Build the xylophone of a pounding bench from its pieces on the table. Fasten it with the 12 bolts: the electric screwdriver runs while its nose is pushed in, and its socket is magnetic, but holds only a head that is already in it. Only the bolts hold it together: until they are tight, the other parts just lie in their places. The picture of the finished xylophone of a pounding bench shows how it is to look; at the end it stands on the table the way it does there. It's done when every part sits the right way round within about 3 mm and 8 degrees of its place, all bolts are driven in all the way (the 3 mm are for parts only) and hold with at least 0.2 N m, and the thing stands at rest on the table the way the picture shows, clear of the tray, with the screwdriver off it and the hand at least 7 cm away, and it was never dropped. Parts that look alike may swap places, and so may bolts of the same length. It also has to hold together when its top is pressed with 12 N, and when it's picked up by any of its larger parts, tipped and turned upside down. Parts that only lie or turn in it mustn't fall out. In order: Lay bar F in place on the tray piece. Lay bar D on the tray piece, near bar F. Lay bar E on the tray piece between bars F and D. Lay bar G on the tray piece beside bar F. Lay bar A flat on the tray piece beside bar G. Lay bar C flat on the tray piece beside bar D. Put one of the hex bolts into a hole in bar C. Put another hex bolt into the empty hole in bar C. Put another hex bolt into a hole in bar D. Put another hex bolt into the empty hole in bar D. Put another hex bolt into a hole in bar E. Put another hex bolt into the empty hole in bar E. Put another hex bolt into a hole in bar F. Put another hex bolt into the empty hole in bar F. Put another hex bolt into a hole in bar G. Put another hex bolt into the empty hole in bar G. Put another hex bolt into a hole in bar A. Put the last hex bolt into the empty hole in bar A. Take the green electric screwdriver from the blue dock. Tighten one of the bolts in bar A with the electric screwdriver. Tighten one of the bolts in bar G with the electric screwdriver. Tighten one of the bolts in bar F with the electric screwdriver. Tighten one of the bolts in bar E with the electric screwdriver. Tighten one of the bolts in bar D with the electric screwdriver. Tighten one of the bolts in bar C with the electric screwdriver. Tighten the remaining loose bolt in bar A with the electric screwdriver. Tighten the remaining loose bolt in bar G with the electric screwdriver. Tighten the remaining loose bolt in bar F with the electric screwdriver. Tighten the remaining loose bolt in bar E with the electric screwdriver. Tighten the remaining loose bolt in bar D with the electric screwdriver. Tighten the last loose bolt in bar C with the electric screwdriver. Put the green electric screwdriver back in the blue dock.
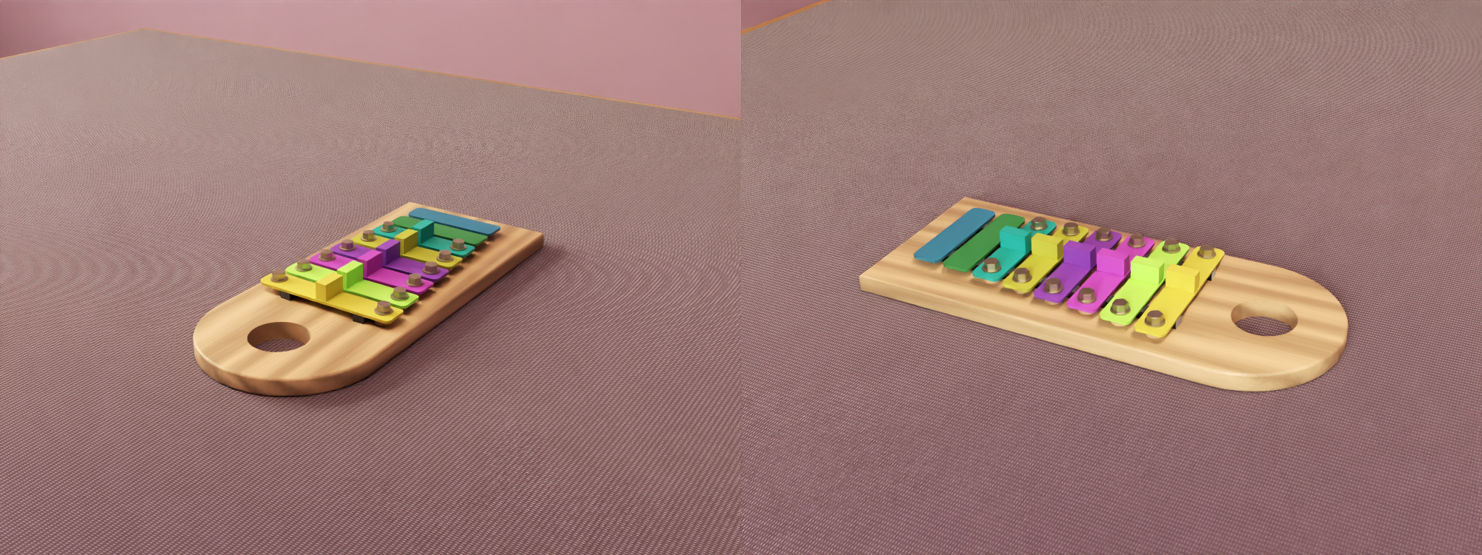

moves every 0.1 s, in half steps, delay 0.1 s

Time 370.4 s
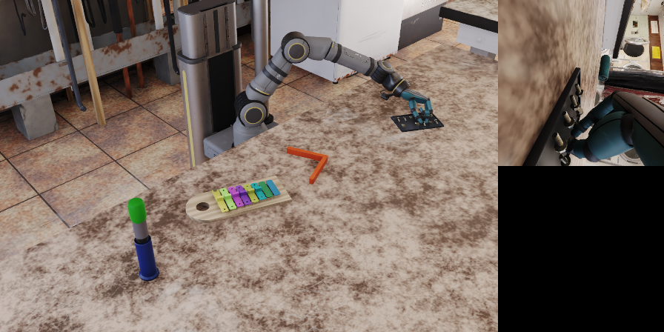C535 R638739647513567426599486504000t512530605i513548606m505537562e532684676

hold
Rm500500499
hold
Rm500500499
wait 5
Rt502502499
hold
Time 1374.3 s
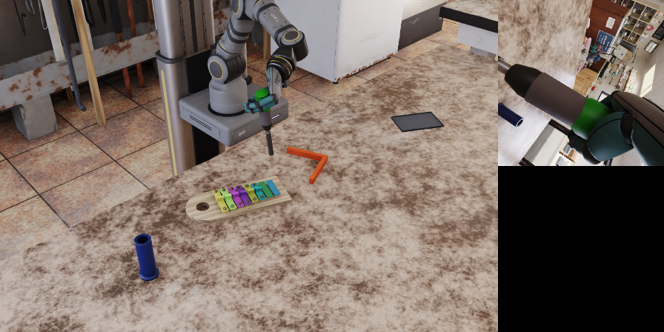C535 R495663540414541469535503406000t512536601i517540603m504536601e495638650

hold
hold
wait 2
B500498500
B500491500
B499478500
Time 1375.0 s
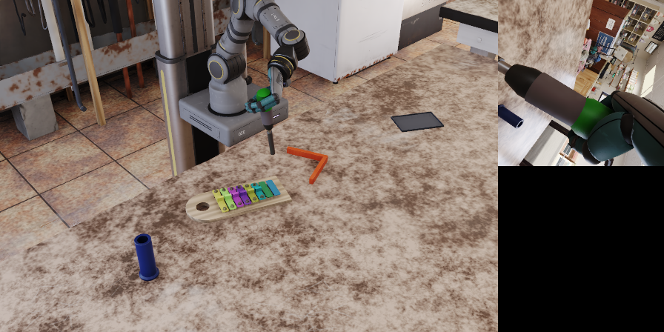C535 R495663539414540469535503406000t512536601i517540603m504536601e494638649

B499464500
B499453500
B499445500
B498440500
B498438500
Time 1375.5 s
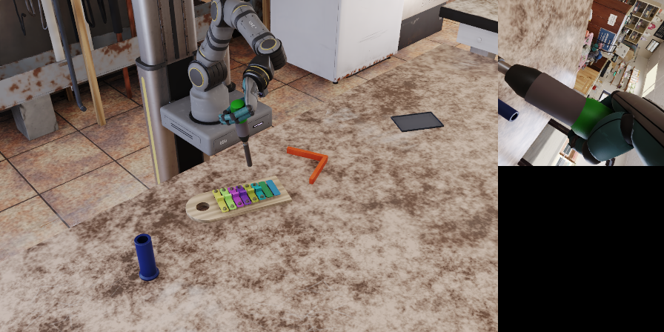C535 R475663522414541469535503406000t512536601i517540603m504536601e475638633

B498441500
B499447500
B499456500
B499468500
B499482499
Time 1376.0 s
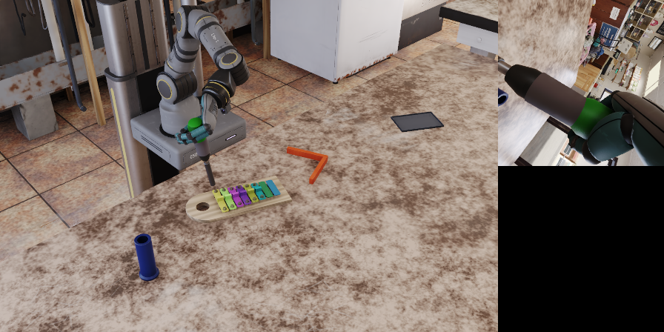C535 R455663505414541469535503406000t512536601i517540603m504536601e455638616

hold
hold
hold
hold
hold
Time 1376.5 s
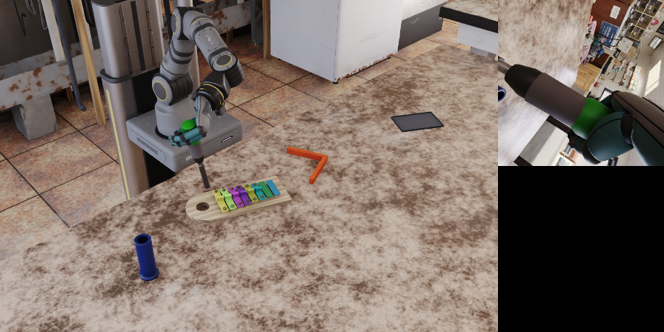C535 R454663504414541469535503406000t512536601i517540603m504536601e454638615

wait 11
R498498499
R495496497
R492496498
R490496497
R490496497
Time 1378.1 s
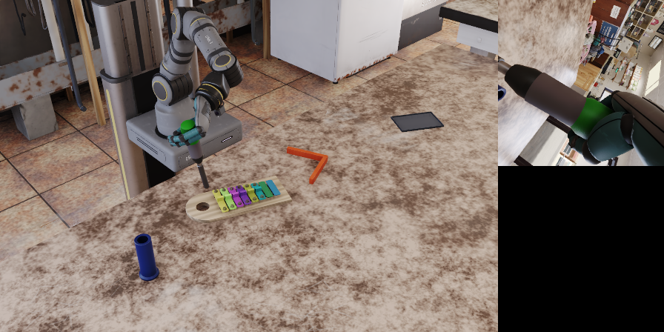C535 R453663504414541469535503406000t512536601i517540603m504536601e453638615

R492496498
hold
hold
hold
hold
hold
hold
hold
Ri498478485
hold
hold
Ri498478486
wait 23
R494498494500502500500
R482498483497502501500
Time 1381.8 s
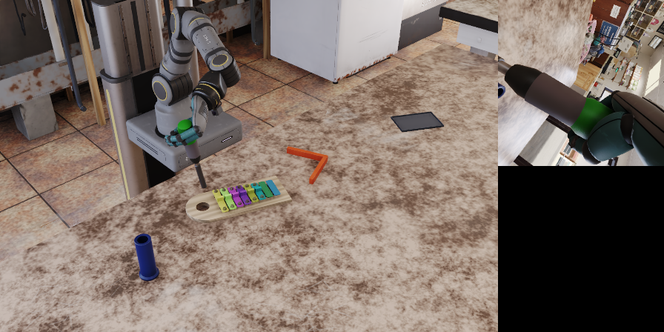C535 R452662504414541469535503406000t512536601i518540603m504536601e453638615

R462500466492500502500
R441498443487500506500
R422500428481500508500
R414500418480500509500
R409502415478498510500
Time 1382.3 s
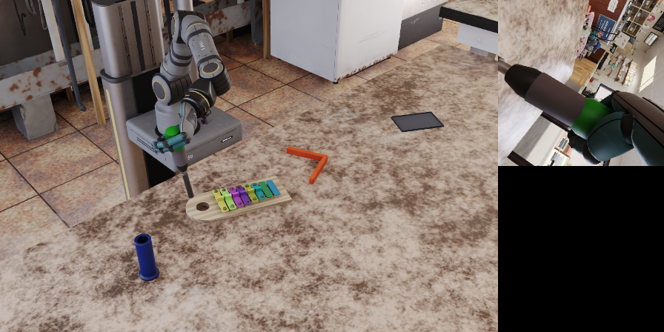C535 R444662496413536468534498406000t512536601i518540603m504536601e454640611

R407502414478498510500
R416506419480498509500
R432514434484500507500
R453526453488500504500
R474540473
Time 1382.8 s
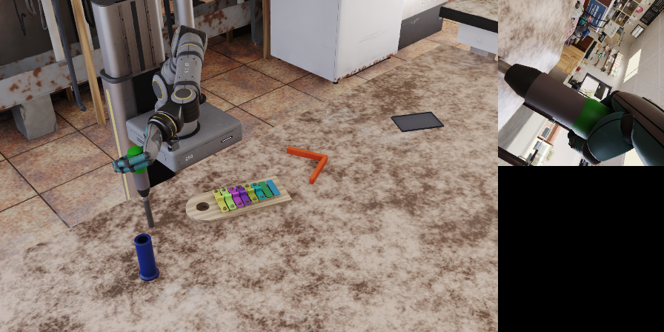C535 R426663479410525464534488407000t512536601i518540603m504536601e454648599

R488552488
R497562498
R499568502
R502570501
R500570500
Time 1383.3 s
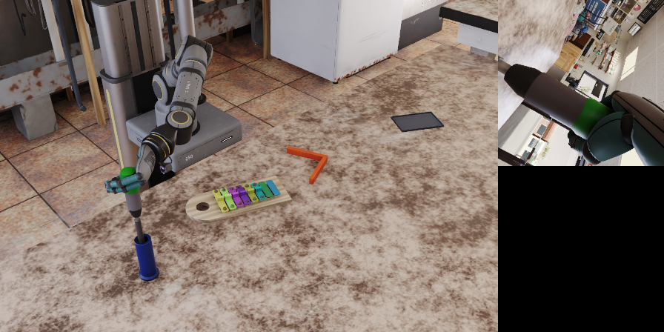C535 R423674476410523463535485407000t512536601i518540603m504536601e458653595

R502572501
R499564502
R499552502
R499534502
hold
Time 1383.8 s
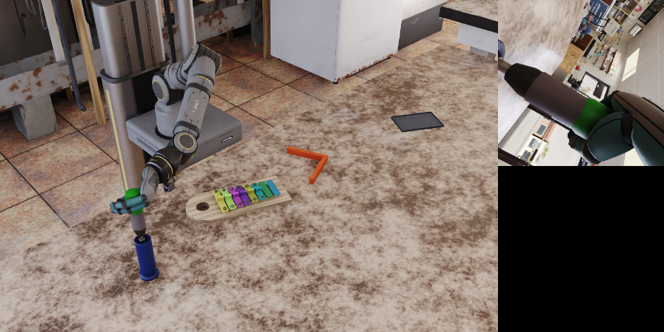C535 R423688476410523463535485407000t512536601i518540603m504536601e464659593

hold
hold
R499500502
hold
hold
hold
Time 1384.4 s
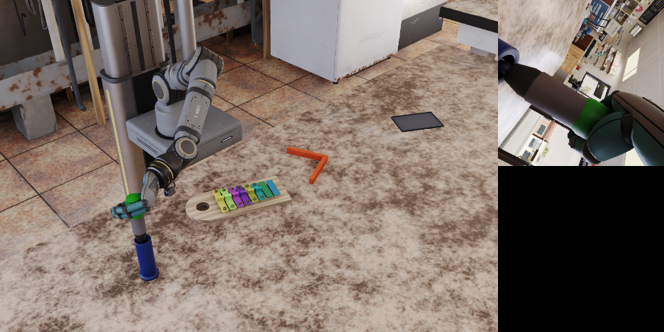C535 R423690476410523463535485407000t512536601i518540603m504536601e464660593

hold
R500502500
R500506500
R498510499
R498510499
R500512500
R500498500
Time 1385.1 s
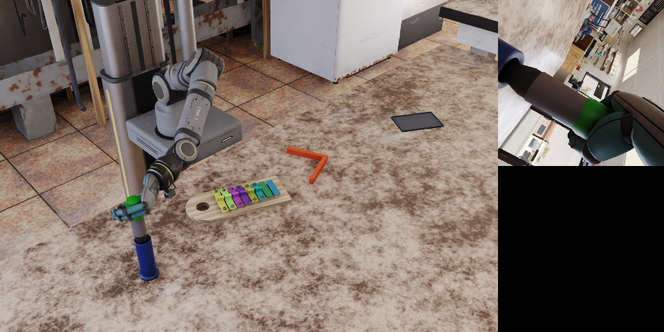C535 R423692476410523463534485407000t512536601i518540603m504536601e465661593

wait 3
Ri498478486
hold
hold
Rt505516493i498481488
Rt502507498i499492496m500499500
R499500502500500500500t500499500i500501500m500501500
Rt500499500
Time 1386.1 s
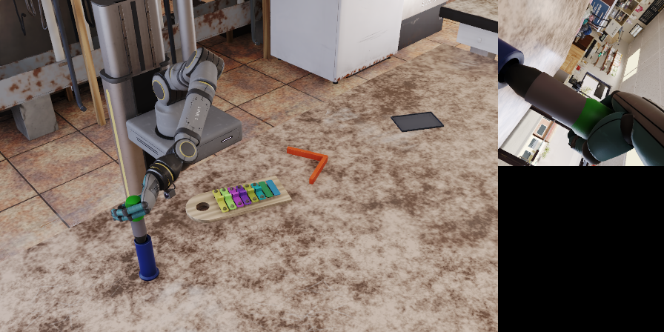C535 R423692476410523463534485407000t512536601i518541603m504536601e464660593

Rt500498500i500500499m500503500
Rt499498500i500500499m500503500
Rt499495501i500504500m499506501
Rt499485502i500513501m499517503
Rt499475502i500523501m499519504
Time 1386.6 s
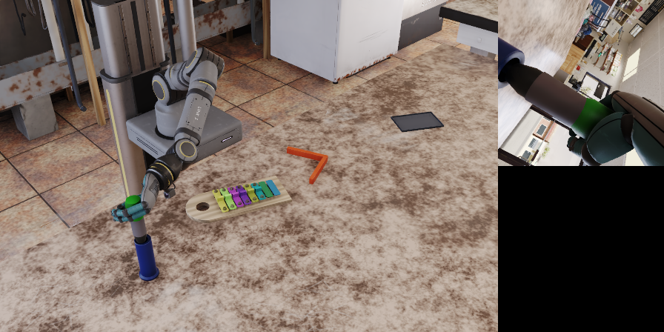C535 R423692476410523463534485407004t512529602i518548604m503544601e465660593

Rt500474501i500523501m500525503
Rt501479501i500520501m500524502
Rt501483501i500516501m501520502
Rt500490500i500511500m501515500
Rt500496500
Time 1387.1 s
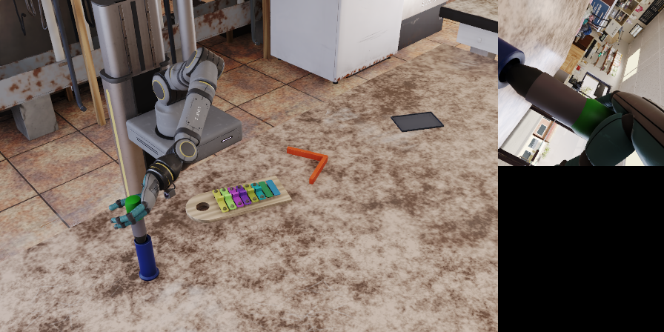C535 R423692476410523463534485407069t513497605i518580605m503577606e465660593

Ri500502500
hold
hold
hold
hold
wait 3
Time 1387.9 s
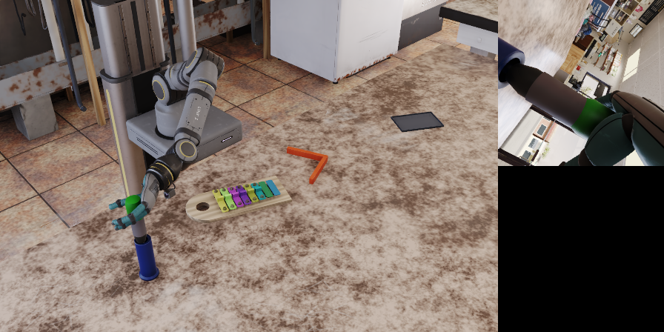C535 R423692476410523463534485407072t513497605i518582605m504581605e465660593

hold
R504498500
R512498503
R527496509
R544494517
R560492524
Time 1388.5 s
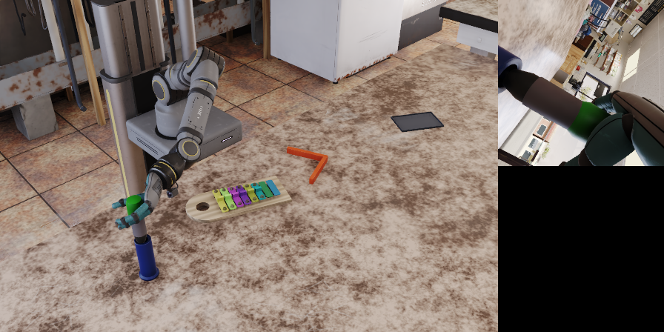C535 R426691477410523463535485407072t513497605i518582605m504581605e465660594

R576490529
R584490534
R590488537
R588490536
R581490532
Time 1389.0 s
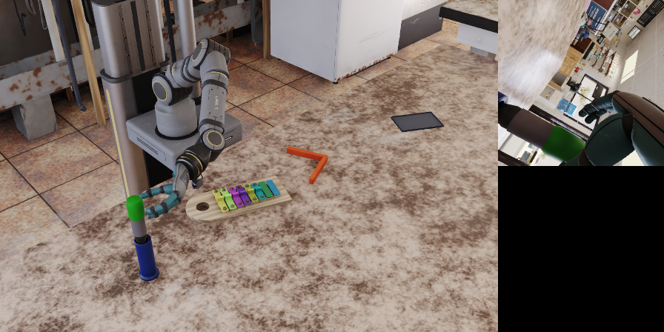C535 R441689483410523463535485407072t513497605i518582605m504581605e469657599

R566492526
R549494520
R530494513
hold
R506498501
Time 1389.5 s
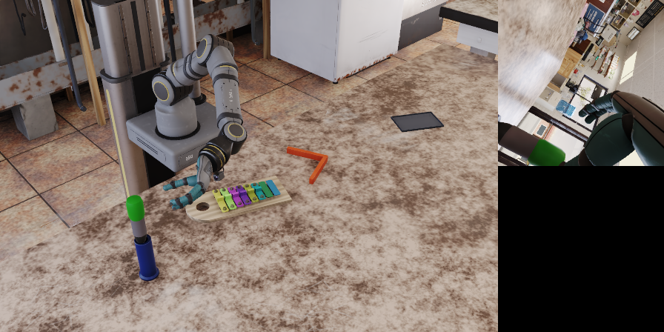C535 R452688488410523463535485407072t513497605i518582605m504581605e471655603

hold
hold
R500500500
hold
hold
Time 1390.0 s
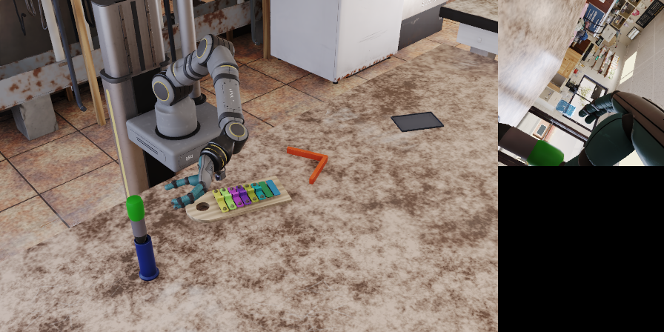C535 R453688488410523463534485407072t513497605i518582605m504581605e471655604

hold
hold
hold
hold
hold
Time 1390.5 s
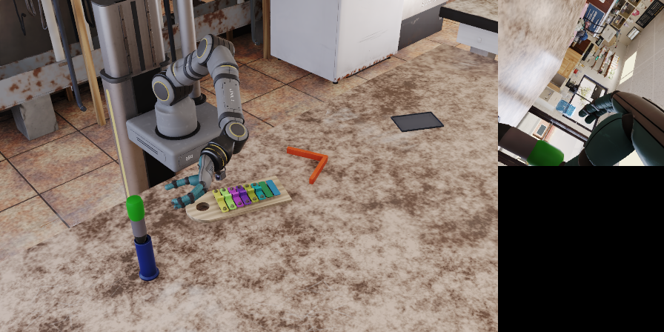C535 R453688488410523463534485407072t513497605i518582605m504581605e471655604

done
